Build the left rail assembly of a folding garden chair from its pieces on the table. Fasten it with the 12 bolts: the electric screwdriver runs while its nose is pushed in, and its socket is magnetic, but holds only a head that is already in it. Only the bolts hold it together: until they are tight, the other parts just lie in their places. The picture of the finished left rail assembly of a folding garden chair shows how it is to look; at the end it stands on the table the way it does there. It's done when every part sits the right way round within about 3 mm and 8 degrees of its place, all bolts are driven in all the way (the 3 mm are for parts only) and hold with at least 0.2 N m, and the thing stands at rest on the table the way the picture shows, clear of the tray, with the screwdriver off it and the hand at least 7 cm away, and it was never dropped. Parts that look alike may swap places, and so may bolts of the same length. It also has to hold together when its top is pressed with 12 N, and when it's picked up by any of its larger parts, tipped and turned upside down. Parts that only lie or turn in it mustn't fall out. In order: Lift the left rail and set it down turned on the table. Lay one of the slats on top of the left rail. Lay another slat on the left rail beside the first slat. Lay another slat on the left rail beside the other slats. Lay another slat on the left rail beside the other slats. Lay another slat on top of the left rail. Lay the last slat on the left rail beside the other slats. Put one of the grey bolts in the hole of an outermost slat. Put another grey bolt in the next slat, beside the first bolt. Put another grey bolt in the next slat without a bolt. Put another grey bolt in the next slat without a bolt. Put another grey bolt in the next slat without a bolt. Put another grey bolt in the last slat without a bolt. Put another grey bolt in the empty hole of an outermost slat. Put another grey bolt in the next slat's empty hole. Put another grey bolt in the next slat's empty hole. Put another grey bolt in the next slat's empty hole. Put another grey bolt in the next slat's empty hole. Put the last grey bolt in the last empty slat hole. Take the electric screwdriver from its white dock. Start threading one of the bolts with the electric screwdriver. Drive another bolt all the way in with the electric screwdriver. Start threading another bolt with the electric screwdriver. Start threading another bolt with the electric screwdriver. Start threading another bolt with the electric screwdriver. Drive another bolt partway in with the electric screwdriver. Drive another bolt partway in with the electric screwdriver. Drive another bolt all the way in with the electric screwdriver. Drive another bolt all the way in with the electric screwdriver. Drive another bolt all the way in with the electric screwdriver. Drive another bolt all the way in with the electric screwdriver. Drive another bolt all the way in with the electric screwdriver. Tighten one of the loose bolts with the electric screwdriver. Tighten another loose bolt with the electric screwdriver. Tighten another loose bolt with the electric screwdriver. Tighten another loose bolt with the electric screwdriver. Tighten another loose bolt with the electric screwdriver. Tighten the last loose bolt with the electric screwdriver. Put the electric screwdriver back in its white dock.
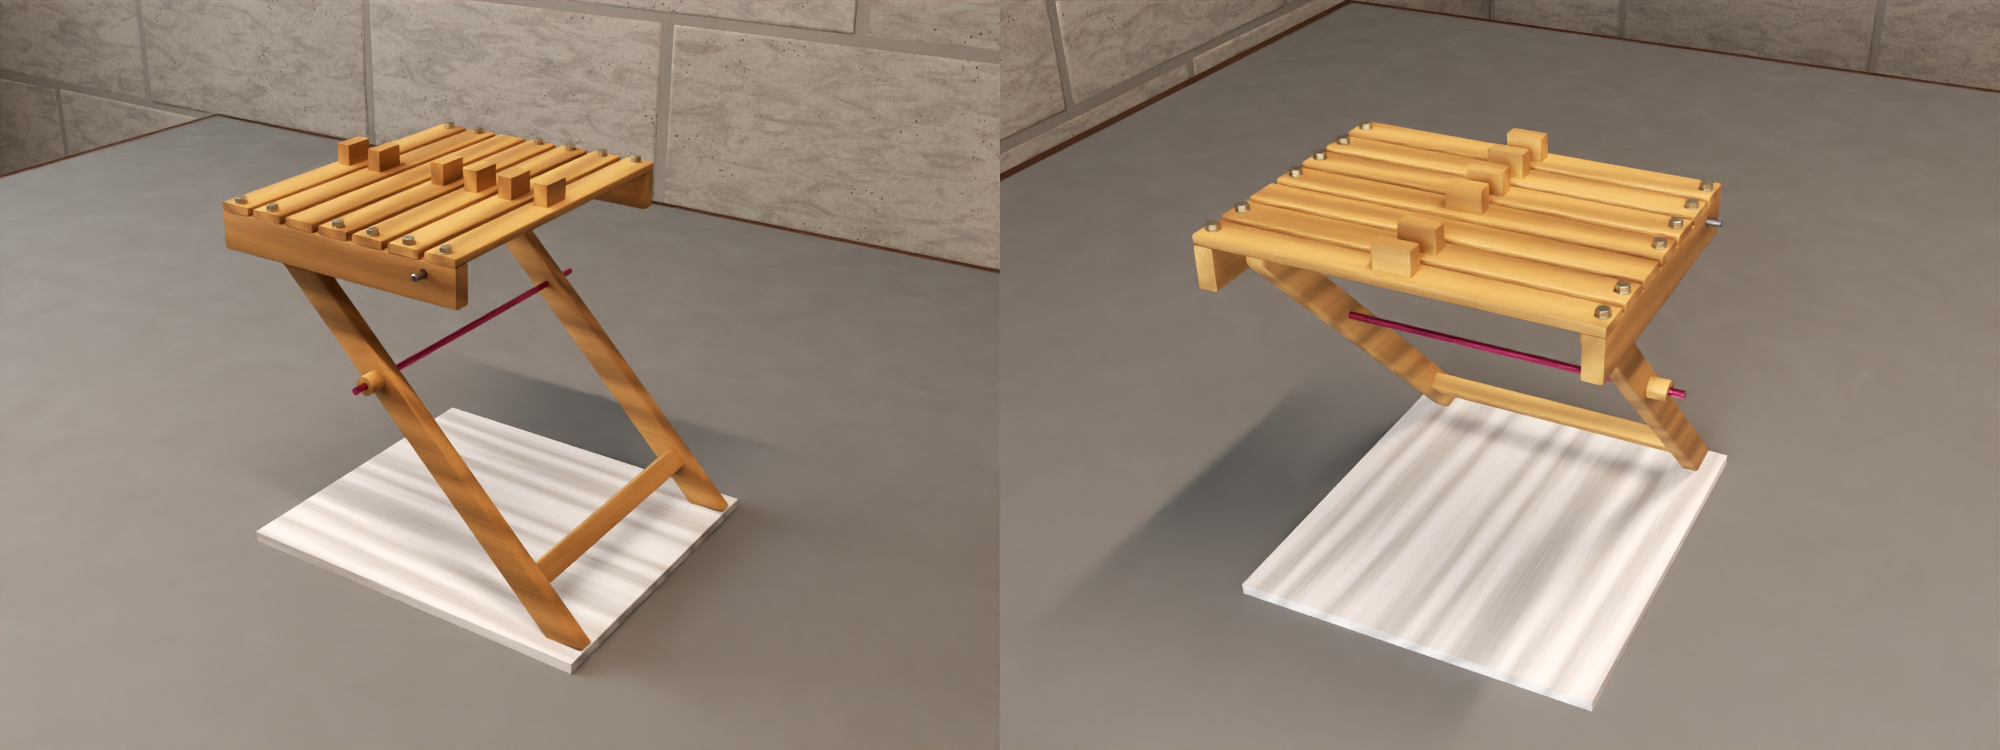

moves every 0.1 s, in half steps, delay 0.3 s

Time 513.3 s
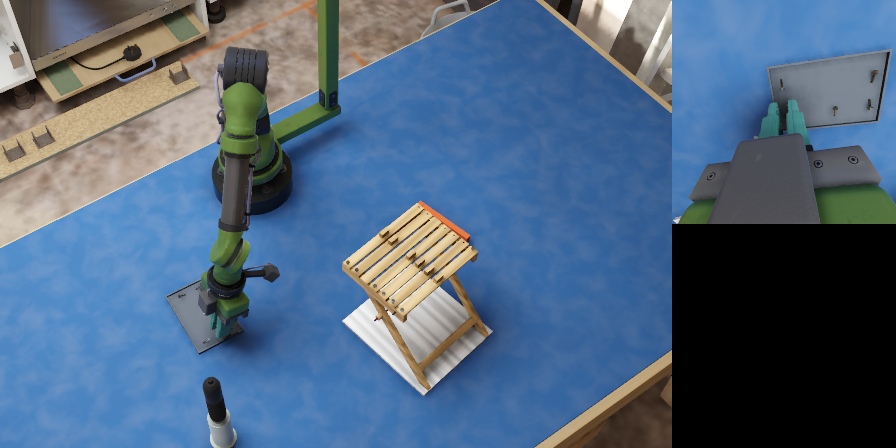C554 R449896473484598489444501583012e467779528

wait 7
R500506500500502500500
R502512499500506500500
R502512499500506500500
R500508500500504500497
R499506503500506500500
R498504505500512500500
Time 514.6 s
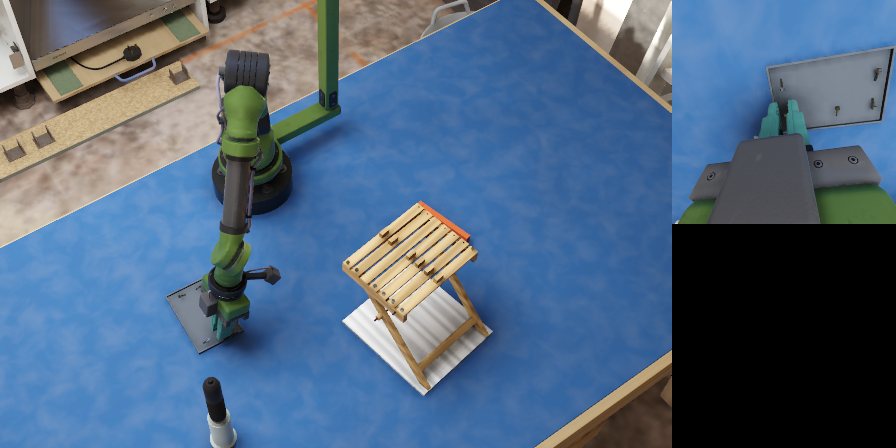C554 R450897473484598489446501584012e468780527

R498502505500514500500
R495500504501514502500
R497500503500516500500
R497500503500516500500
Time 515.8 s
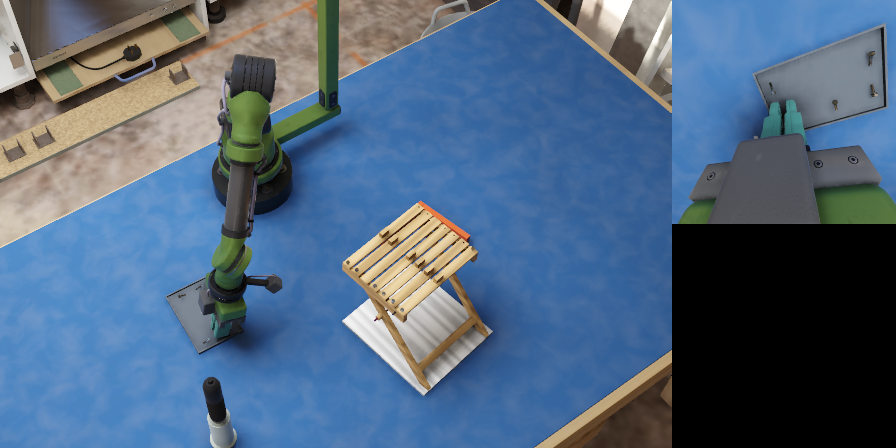C554 R449899474482598492462500592008e470781525

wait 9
R500502500500498500500
R500502500500494500500
R500502500500490500500
R499502498500488500500
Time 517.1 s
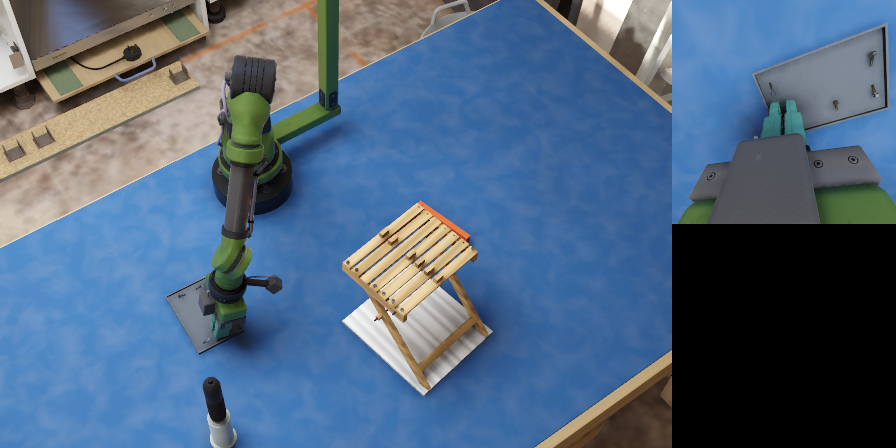C554 R449899474482598492462500592008e470781525

R499502498500492500500
hold
hold
R500502500500500500492
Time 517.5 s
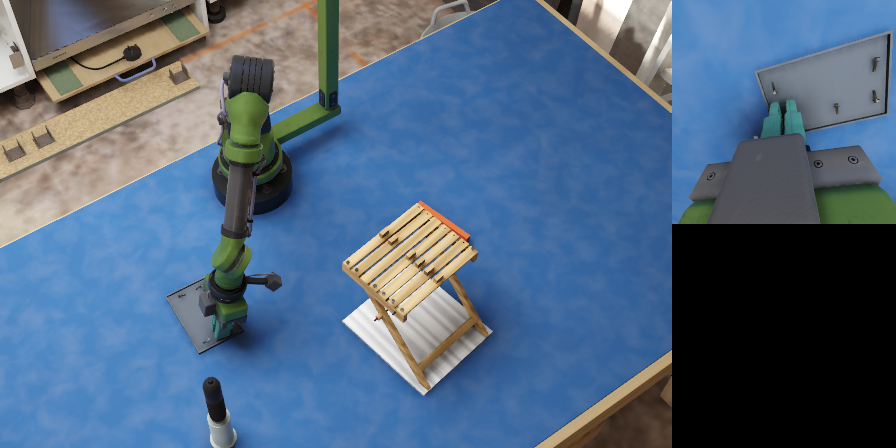C554 R449899474483598491455500589008e470781525

hold
hold
hold
hold
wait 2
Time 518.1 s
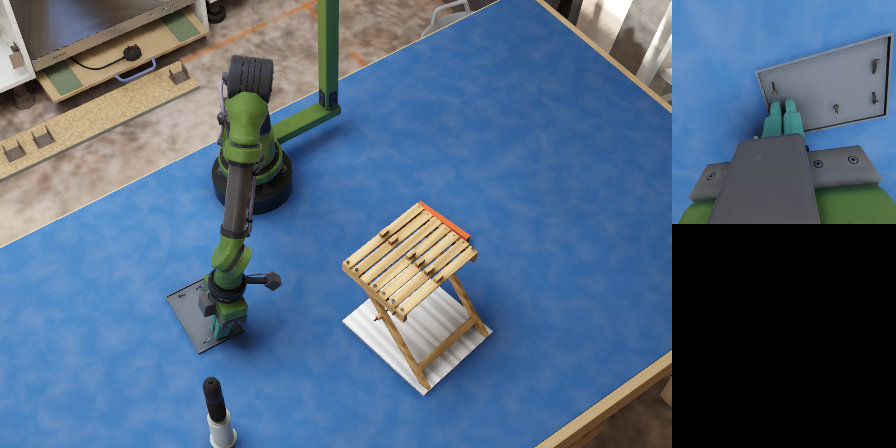C554 R449899474483598491455500589006e469781525

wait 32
R500496500
R500488500
R500470500
R504450500501498502500
R515434500505488511500
R537430499511472526500
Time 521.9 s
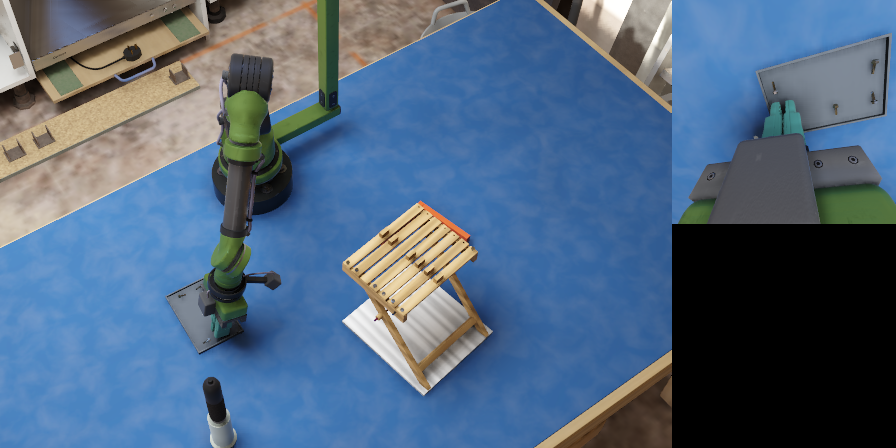C554 R449898474483598491455500589006e469780526

R549422498513464540500
R545412498509466546500
R538402501504472544500
R537400504499478542500
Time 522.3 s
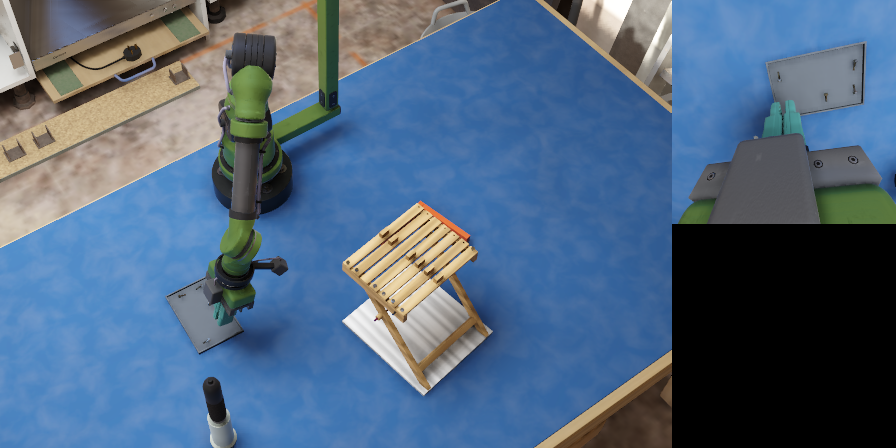C554 R453886474475597492446493584006e472776535

R544404507493480538500
R552412510490480533500
R563422514489480529500
R573430518489480524500
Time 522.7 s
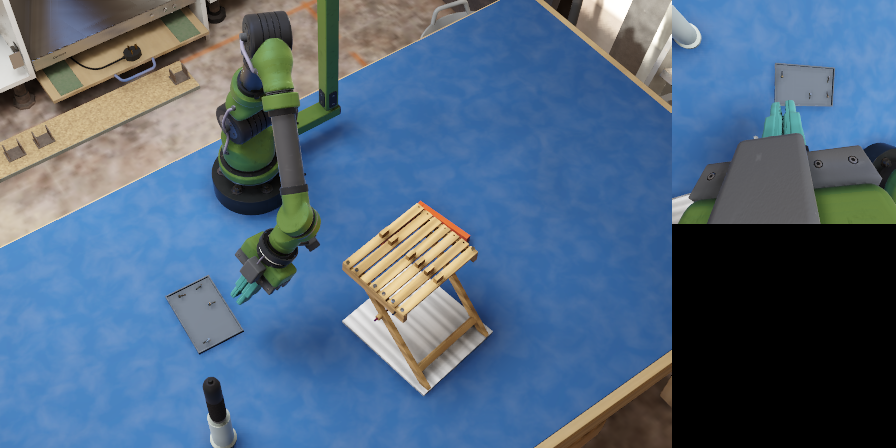C554 R461866475448585487435471570006e476774545

R582438523487480521500
R586448528486478517500
R592458530485478515500
R594464531486478513500
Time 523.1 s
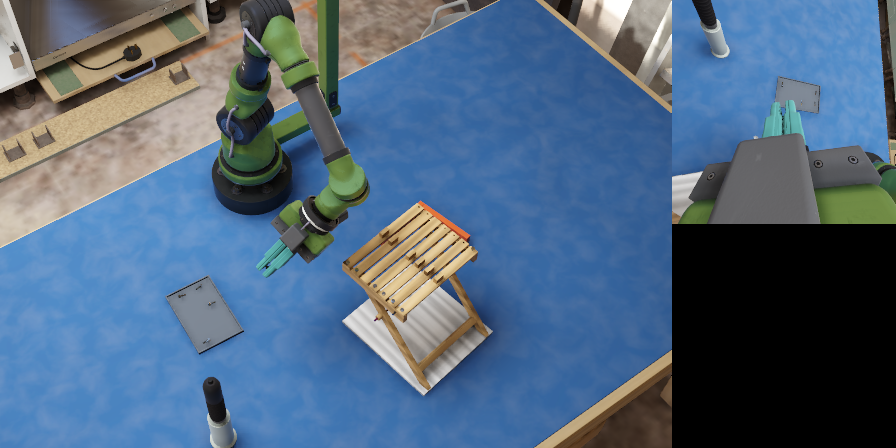C554 R474848477435570472432462563006e476772552

R595470533485478511500
R597476532484476509500
R599482533482476508500
R601486532478478505500
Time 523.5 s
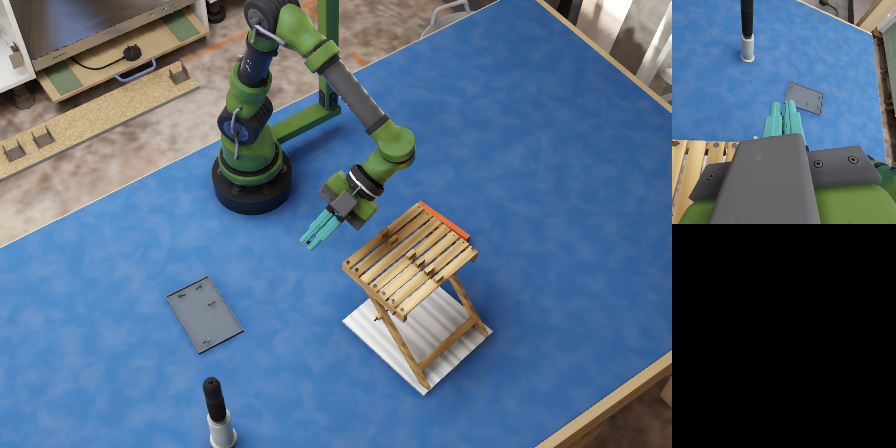C554 R494838484433559454427461555006e478772556

R602490528476480504500
R604494522473480503500
R607498515468480501500e565530504
R606504504462480497500
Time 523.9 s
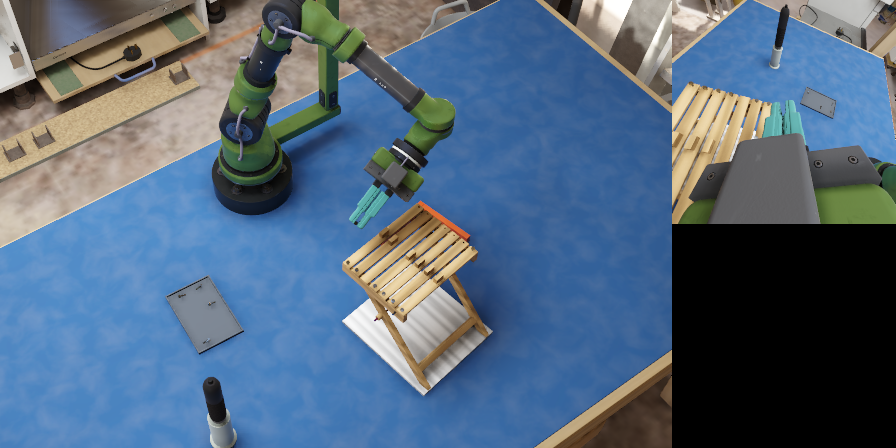C554 R515834491440547436420463548006e486774558

R605508491456482495500
R607510484453482492500
R597516482455482491500
R578526484460484493500
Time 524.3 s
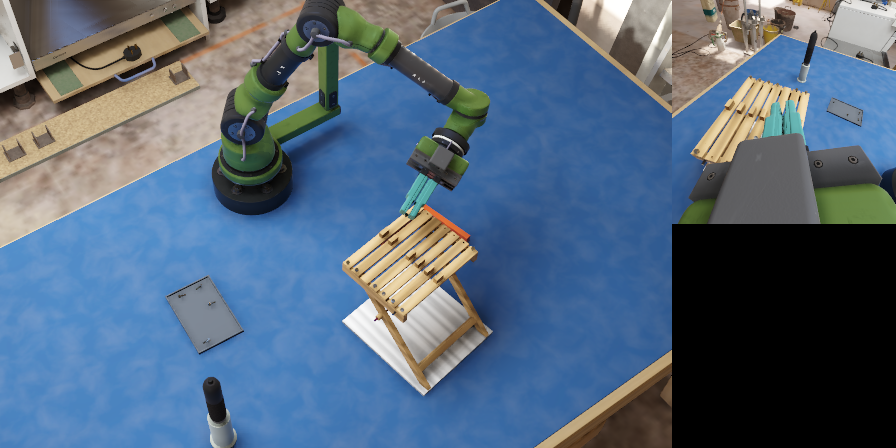C554 R537833494450530419414474544006e500780560

R552530488472490495500
R525528493486494497500
R507520497
R499510498
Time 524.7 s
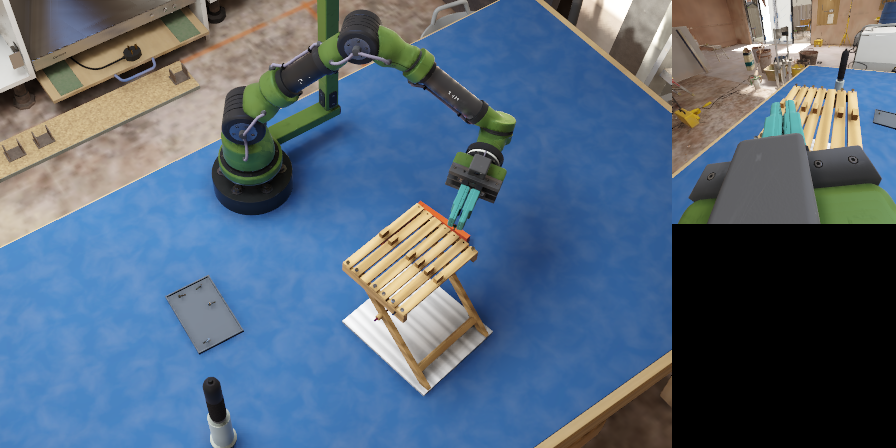C554 R558837491461504408408492539006e517794562

hold
hold
hold
hold
